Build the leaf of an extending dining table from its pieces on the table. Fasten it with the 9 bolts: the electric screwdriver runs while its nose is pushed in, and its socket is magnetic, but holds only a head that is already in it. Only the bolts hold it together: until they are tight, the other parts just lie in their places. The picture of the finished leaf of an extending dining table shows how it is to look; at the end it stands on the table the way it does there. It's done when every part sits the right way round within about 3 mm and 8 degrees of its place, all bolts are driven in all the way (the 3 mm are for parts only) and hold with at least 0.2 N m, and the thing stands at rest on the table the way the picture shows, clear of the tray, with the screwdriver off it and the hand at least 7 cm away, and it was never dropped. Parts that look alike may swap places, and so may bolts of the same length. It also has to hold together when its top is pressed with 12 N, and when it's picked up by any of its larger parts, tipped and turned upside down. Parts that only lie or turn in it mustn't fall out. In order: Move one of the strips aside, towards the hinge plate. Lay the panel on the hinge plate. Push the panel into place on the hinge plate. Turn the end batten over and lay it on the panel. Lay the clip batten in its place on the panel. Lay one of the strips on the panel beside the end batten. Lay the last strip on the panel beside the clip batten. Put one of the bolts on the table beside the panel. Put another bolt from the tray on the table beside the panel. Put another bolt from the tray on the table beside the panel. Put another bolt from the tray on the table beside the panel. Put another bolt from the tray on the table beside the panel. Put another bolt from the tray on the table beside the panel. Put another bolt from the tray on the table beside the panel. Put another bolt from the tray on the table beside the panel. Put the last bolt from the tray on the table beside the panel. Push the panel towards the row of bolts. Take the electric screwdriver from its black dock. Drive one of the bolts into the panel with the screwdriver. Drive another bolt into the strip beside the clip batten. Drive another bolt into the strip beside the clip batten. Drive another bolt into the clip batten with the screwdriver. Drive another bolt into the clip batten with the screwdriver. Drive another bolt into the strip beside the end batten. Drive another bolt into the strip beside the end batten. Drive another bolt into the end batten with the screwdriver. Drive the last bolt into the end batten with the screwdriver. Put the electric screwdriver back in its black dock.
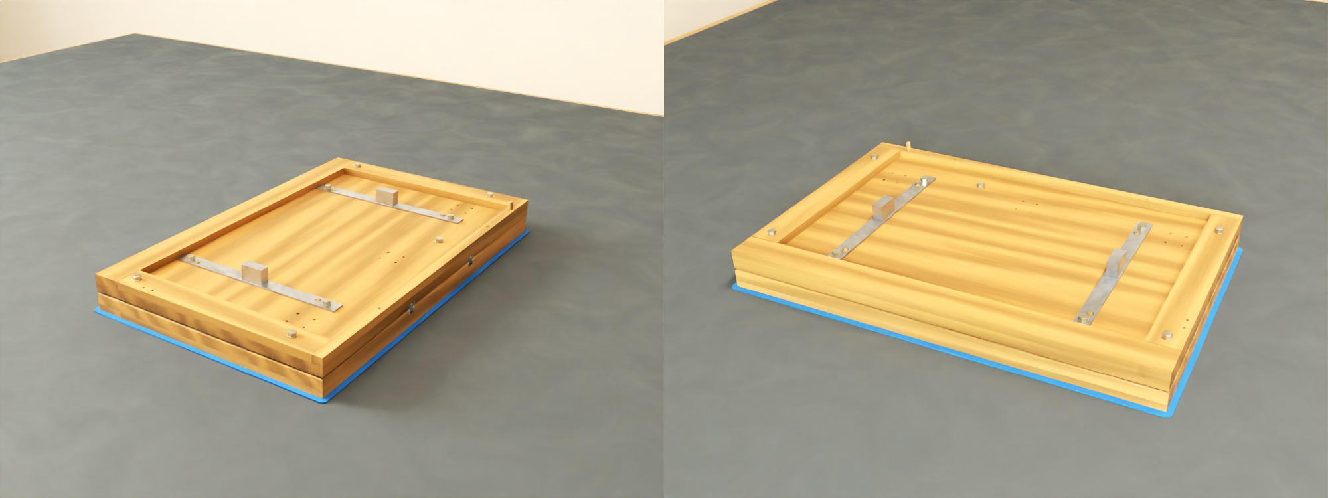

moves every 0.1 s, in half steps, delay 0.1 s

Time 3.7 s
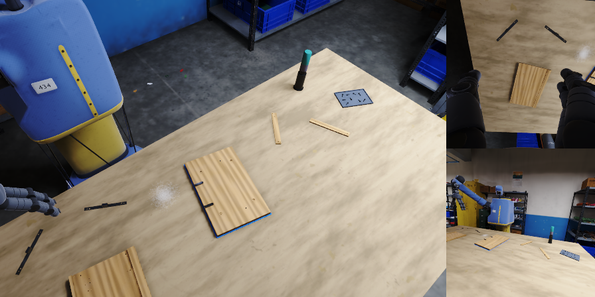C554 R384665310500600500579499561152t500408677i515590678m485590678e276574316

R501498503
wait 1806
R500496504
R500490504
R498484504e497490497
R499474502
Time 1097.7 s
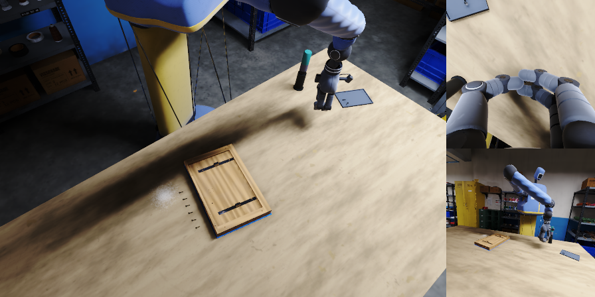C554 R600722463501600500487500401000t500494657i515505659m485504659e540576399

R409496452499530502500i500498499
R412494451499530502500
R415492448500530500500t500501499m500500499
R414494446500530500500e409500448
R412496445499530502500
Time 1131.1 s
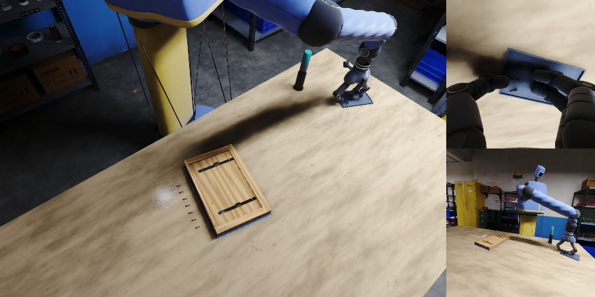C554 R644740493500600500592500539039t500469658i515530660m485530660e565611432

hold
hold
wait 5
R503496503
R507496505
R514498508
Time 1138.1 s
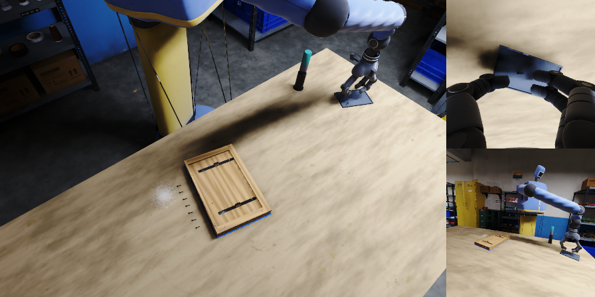C554 R650732496500600501588500547038t500469658i515530660m485530660e568606436

R498496504500432500500t500508498i500494498m500494498
R498500504498426499500t500511496i500492497m500491497
R499500502498424499500t500508497e513472516
R497498501500424500500t500508497i500493498m500493498
R498498504500426500500t500504499i500496499m500496499
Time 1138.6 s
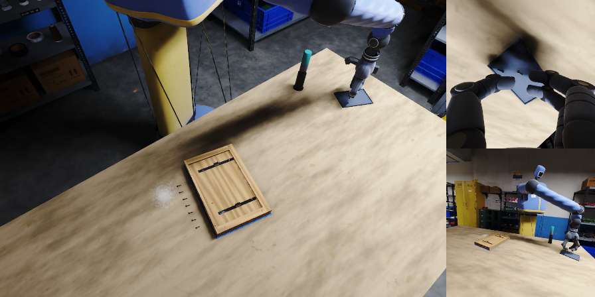C554 R650732496500600500536500593018t500481655i515522657m485521657e571597438

R497500503500426500500t500505499i500495499m500495499
R497500501500426500500t500493504i500503503m500503503e514470519
R497500501500424500500
R498498504500424500500m500505503
R496500505500424500500
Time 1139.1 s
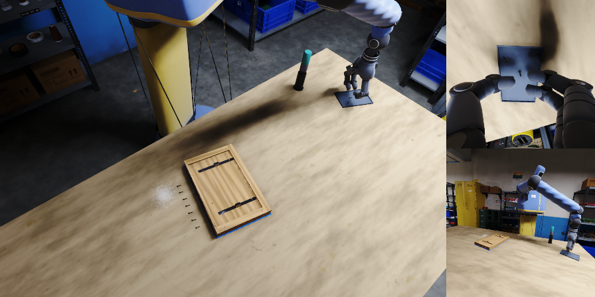C554 R649732496500600501476500597021t500478658i515521659m485521660e573590441

R497500503500424500500
R497500501500426500500e514470525
R499498502500426500500
R498498504500424500500e505492513
R495502502500424500500
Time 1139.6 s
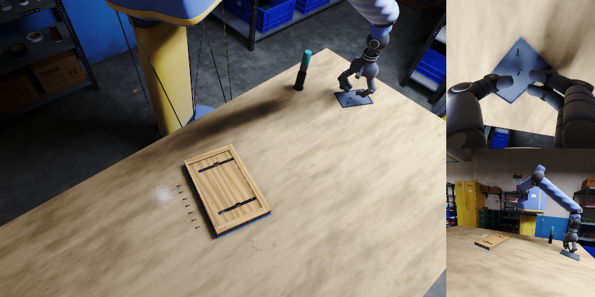C554 R649733497500600501419499559024t500476658i515522660m485522660e576581446

R497500501500426500500e499512497
R499494502501426498500e502506501
R495502502500426500500e501516498
R499496502498424499500e502504505
R494506504500424500500e501518503
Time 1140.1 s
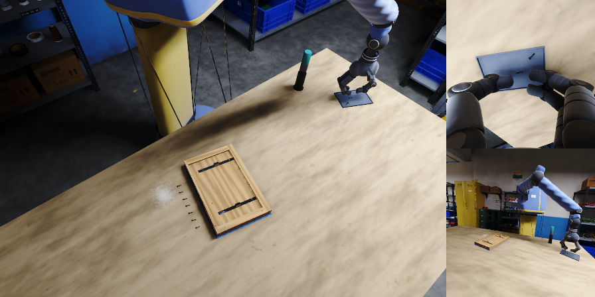C554 R648733496500600501400500495024t500476658i515522660m485522660e576581445

R497502503500424500500e501508503
R502494501501426498500e500506500
R496504505500426500500e502510505
R499494502500426500500e503498508
R494506504500432500500e502512505
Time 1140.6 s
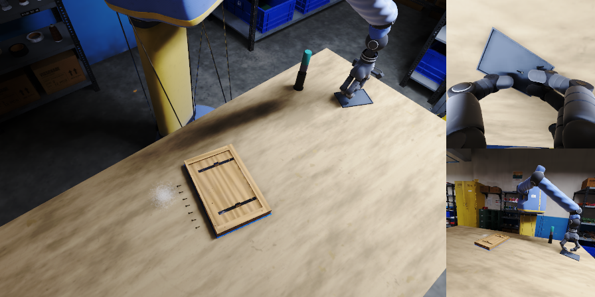C554 R648734496500600500426500432024t500476658i515522660m485522660e576582446

R499504502500446500500
R497514501500464500500e504514510
R498518504500482500500e501528503
R499512502
hold
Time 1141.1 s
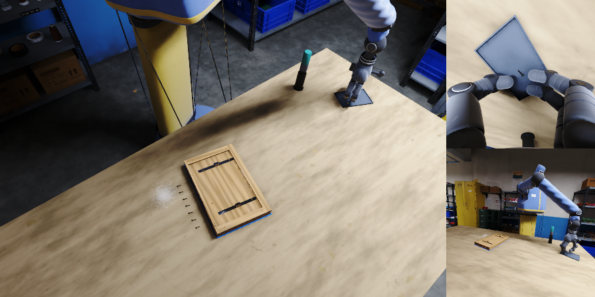C554 R648737496499600500455500411024t500476658i515522660m485522660e576583447

hold
hold
hold
hold
hold
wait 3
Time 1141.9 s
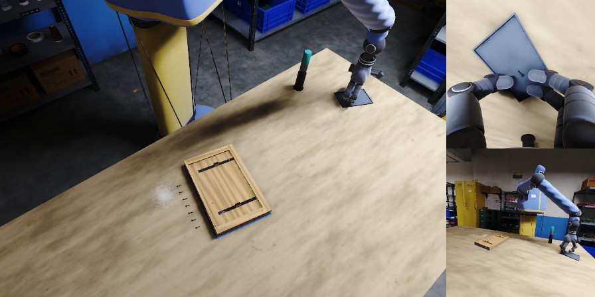C554 R647738496499600500455500411024t500476658i515522660m485522660e576585446

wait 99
R499498502t500506500i500495500m500495500
R499500502
R499504502i500495500m500495500
R498506504t500503500i500495500m500495500
R498506504t500503500i500496500m500496500
R499508502
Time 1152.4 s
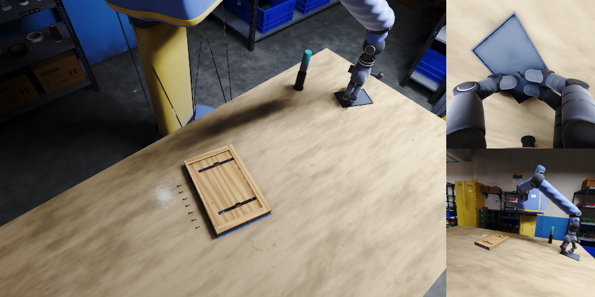C554 R647739496499600501455500411012t500482658i515516660m485516660e576586447

R497508501t500499500
R497506501t500503498i500496498m500496498
R498504504t500507496i500493497m500493497
R498504504t500509495i500492496m500492496
R497504501t500506497i500495498m500495498
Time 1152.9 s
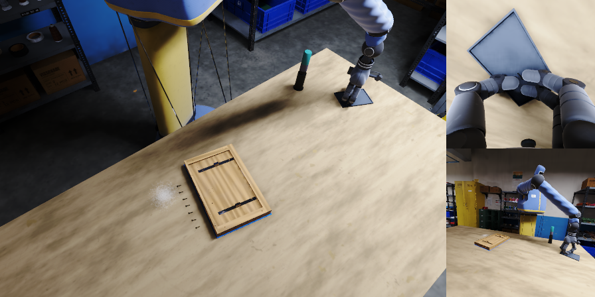C554 R647741496499600501455500411001t500487656i515510658m485510658e576587447

R497502501t500496504i500505503m500505503
R497502501t500493505m500507503
R499498502t500491507i500507503m500506503
Rt500495504m500504502
Ri500504502
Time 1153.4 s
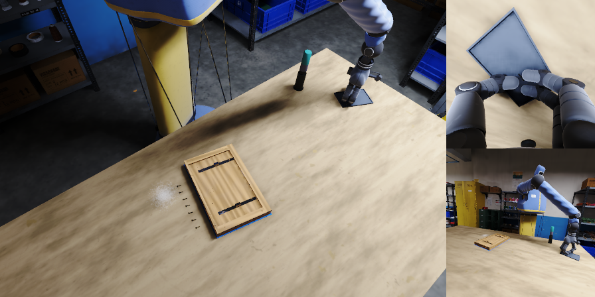C554 R647741496500600500455500411005t500485658i515513659m485513659e576588447

Rm500503501
hold
Rm500502501
Rt500502501i500498501m500498501
Rt500505500i500496500m500496500
R498500504i500495500m500495500
Rt500505500i500495500m500495500
Rt500501500i500499500m500499500
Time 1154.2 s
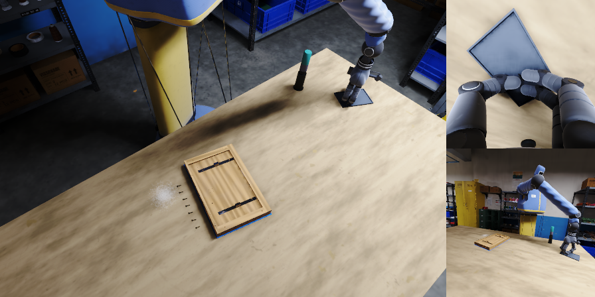C554 R647741496500600500455500411000t500489658i515510660m485511660e576587447

Rt500503498i500497499m500497499
Rt500507496i500494497m500494497
Rt500510493i500491495m500491495
Rt500509495i500492496m500492496
R499494502m500493497
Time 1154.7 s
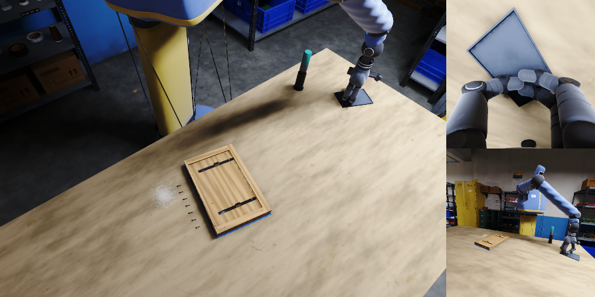C554 R647741496499600500455500411000t500495656i515504657m485505658e576588447

R499488502t500507496i500494498m500493497
R500484500m500494497
R499482502t500505497i500496498m500495498
R499482502t500504498i500497499m500496499
R499484502i500498499
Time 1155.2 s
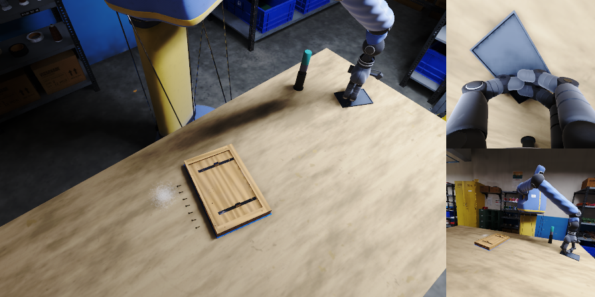C554 R647739496500600500455500411000t500495656i515504658m485505659e576586447

R499490502t500503498m500497498
Rt500502499i500499500m500498499
hold
Rm500497499
hold
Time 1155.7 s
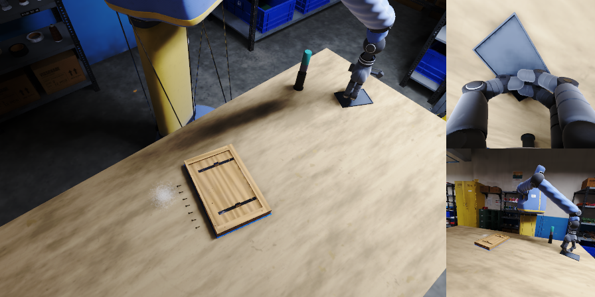C554 R647737496499600500455500411000t500494657i515504659m485506660e576585446

Rt500502499m500498499
R499496502t500501499
R499488502i500501500
R499476502
R496458498t500502499i500499500m500497499
R490444494t500503498i500498499m500497498
R473448476
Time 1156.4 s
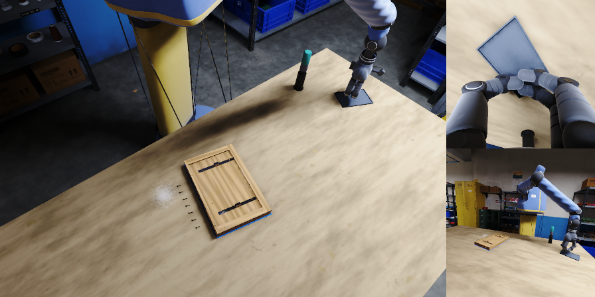C554 R647733496500600500455500411000t500494657i515504659m485506660e575581445

R453464461t500502499m500498499
R439480443500500500500i500499499
R431486435
R425492429
R425492431e445496422
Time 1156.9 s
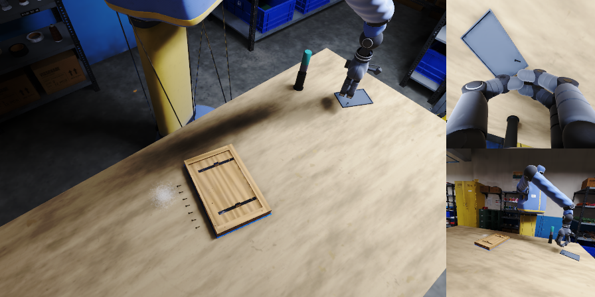C554 R635725484501600500455500411000t500494657i515504659m485505660e566572429

R425492429e436512413
R426492431
R425492431499502502500
R424490432
R424492432e421518423
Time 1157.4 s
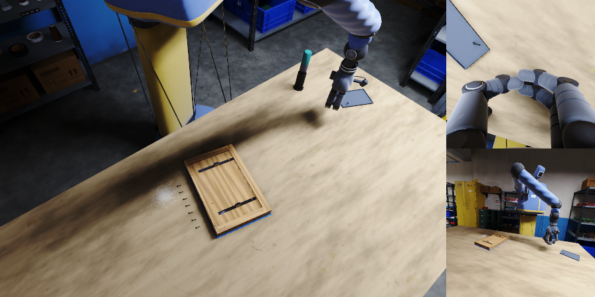C554 R613723463500600500454500411000t500494657i515504659m485505660e546570405

R427494429e407542415
R426496427e402546417
R427496429
R428492432
R429494435
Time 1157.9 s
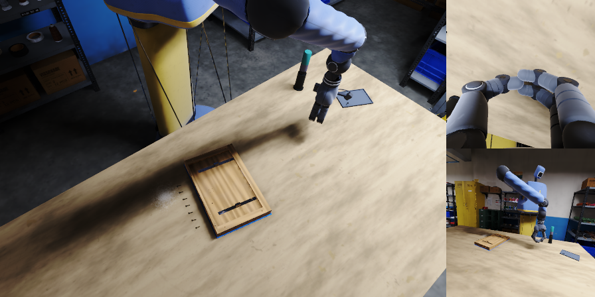C554 R596722446500600500454500411000t500494657i515504659m485505660e526576388

R428492432e409510448
R425494429e395526444
R425496429
R427498429
R430498433500502500500
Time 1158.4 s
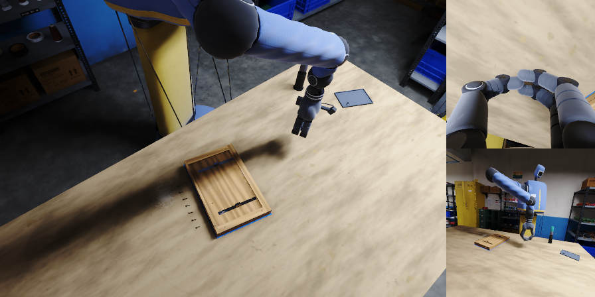C554 R575721426500600500454500411000t500494657i515504659m485505660e496578373

R429496435
R430496433e401512473
R430498428e394524474
R428500428
R428500428
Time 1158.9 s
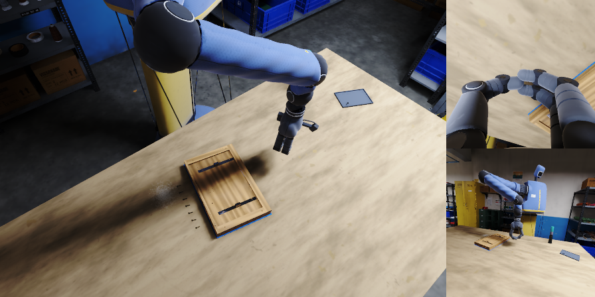C554 R558721409500600501453501412000t500494657i515504659m485505660e475581366

R429502430
R430498433
R426498431
R425500431497502501500
R423500430
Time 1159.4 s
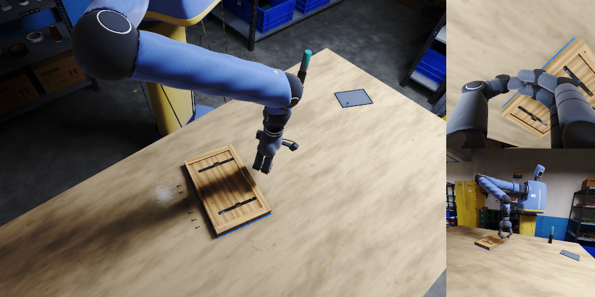C554 R539722390500600501453501412000t500494657i515504659m485505660e449582364

R424498428
R424500428
R427504429e416516511
R426506431
R425506431
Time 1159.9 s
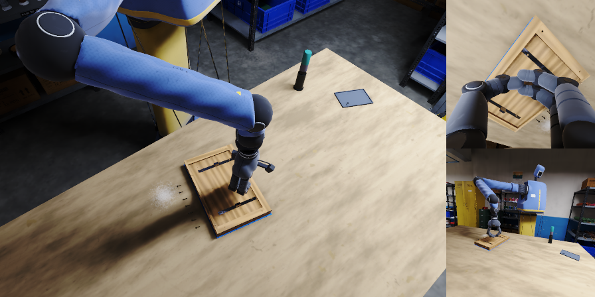C554 R517723368500600500452500412000t500494657i515504659m485505660e421585367

R426502431
R426504431
R430502433
R428502432499502502500
R429504435
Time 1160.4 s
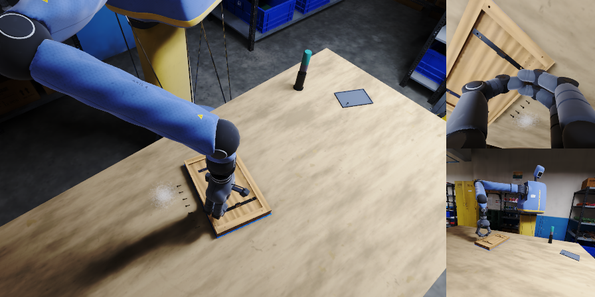C554 R498725350500600500452500412000t500494657i515504659m485505660e404586371

R431508437
R443524449
R462542465
R482554482e525502491
R496554494498500499500
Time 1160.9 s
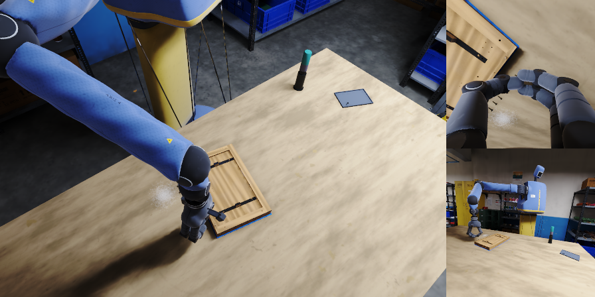C554 R485731337499600501452500412000t500494657i515504659m485505660e400588372

R499540502
R496522505
R496506505
R498498504
hold
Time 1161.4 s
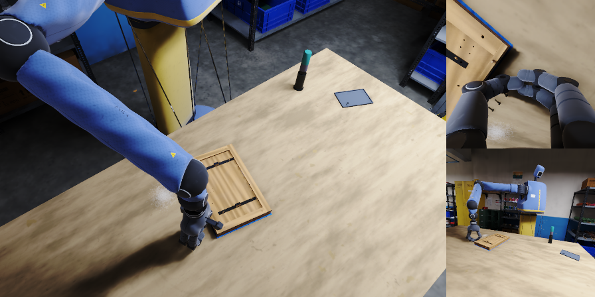C554 R483740335500600500452500412000t500494657i515504659m485505660e404588371

hold
hold
hold
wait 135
R499500502
R499502502
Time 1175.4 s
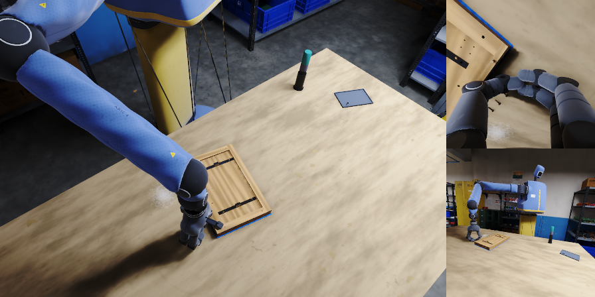C554 R484740335500600500452500412000t500494657i515504659m485505660e404588371

R499504502
R499504502
R499502502
R501502503
hold
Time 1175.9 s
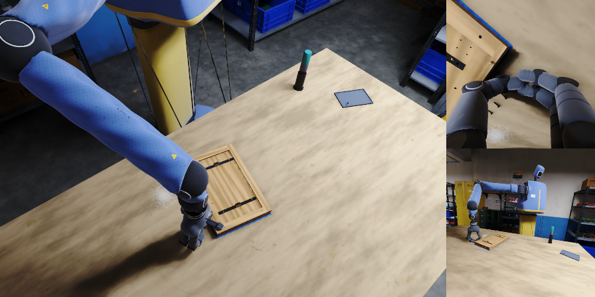C554 R484742335500600500452500412000t500494657i515504659m485505660e405589371

R499496502t500503498m500497498
Ri500498499
hold
hold
hold
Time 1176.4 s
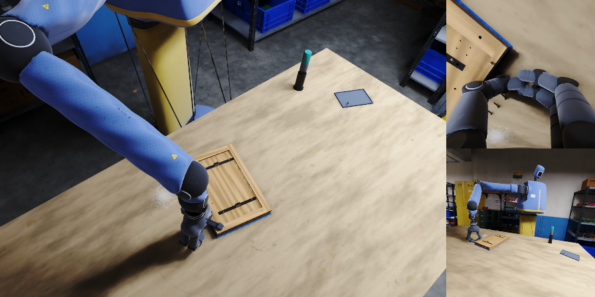C554 R484742335500600500452500412000t500494657i515504659m485505659e405589371

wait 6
Rt500503498
R500496504t500502499i500500499m500498499
Rt500497500i500504500m500503500
Rt500492502i500509502m500507501
Rt500491502i500509502m500508501
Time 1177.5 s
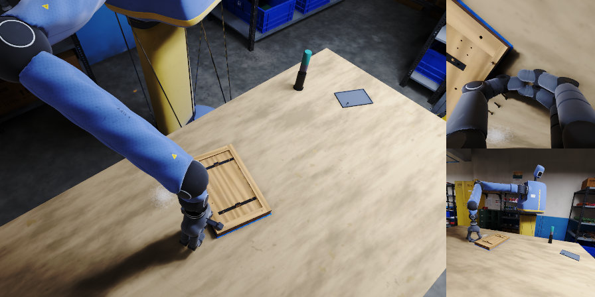C554 R484742336500600500452500412000t500494657i515504658m485506659e405589371

Rm500506501
Rt500495501i500504501
Rm500502500
Rt500496500i500502500
hold
Rt500496501
